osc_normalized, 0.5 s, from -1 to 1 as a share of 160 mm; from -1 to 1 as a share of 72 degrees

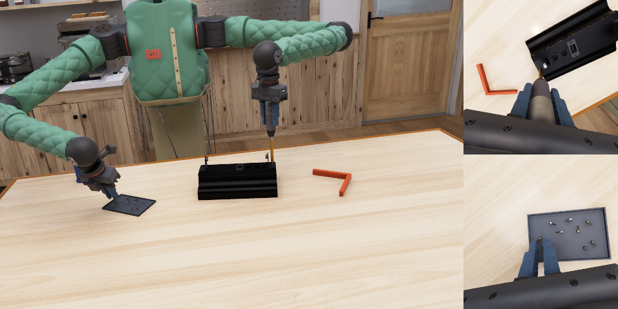R 751 -192 42, -38 16 -91, 40 92 -1, 10. L 734 344 227, 0 1 -100, -77 -64 0, 31. Base. Camera 1909 113 635, -92 8 -39, 12 99 -8

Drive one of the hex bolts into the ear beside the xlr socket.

[0.001, 0.001, 0.001, 0.000, 0.000, 0.000, 0.82, -0.014, 0.010, -0.008, -0.004, -0.002, -0.001, 0.62, 0.000, 0.000, 0.000]
